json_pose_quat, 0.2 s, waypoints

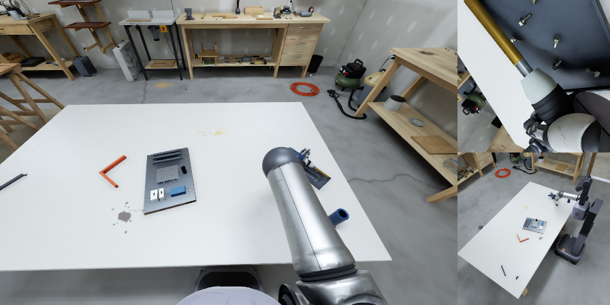R 621 -391 833, 69 -65 31, 38 -4 -92, 0, tips 14 55 98, 17 60 104, 4 31 101, -10 44 100. Base. Head 0 50. Camera 129 -1 1409, 65 0 -76, 0 -100 0
{"arm": {"position": [0.621, -0.391, 0.833], "rotation": [0.406, -0.165, 0.562, -0.702], "gripper": 0.000, "thumb": [0.014, 0.055, 0.098], "index": [0.017, 0.060, 0.104], "middle": [0.004, 0.031, 0.101], "ring": [-0.010, 0.044, 0.100]}, "base": [0.000, 0.000, 0.000], "head": [-0.001, 0.866]}

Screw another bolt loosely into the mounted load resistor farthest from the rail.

{"arm": {"position": [0.617, -0.392, 0.837], "rotation": [0.414, -0.133, 0.528, -0.729], "thumb": [0.016, 0.068, 0.090], "index": [0.017, 0.051, 0.103], "middle": [0.004, 0.028, 0.099], "ring": [-0.010, 0.044, 0.101]}}
